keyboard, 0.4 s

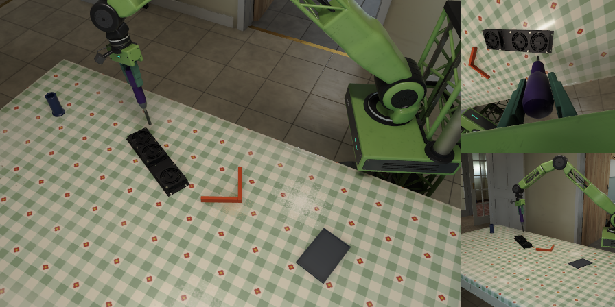R -312 858 982, 15 97 -17, -77 23 60, 37. Base. Camera 1084, 0 78 63, 100 0 0

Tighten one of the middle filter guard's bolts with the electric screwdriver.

> d47 r8 s54 i8 q1 j8 x10
